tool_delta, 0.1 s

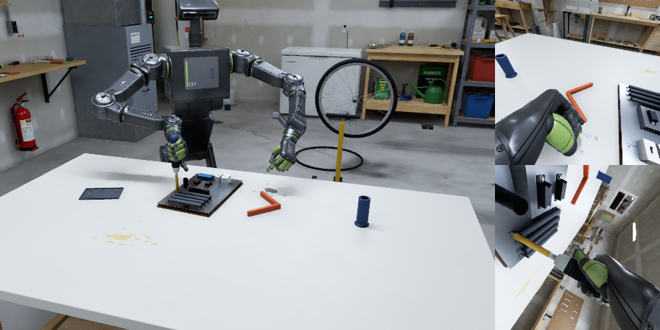R -288 549 1453, -45 26 -85, 89 5 -45, 0, tips 65 97 78, 21 30 73, 5 28 62, -11 28 58, -27 38 70. L 87 618 1557, -63 77 -8, -24 -10 96, 0, tips 21 -44 80, 17 -47 124, 6 -44 74, -10 -40 66, -22 -38 60. Base. Camera 1476, 0 36 93, 100 0 0

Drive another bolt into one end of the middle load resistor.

R486499496500501500501t499499502i500499496m500502497r500502497l500501498 L500500500500500500500t500500500i500500500m500500501r500500500l500500500 B500500500
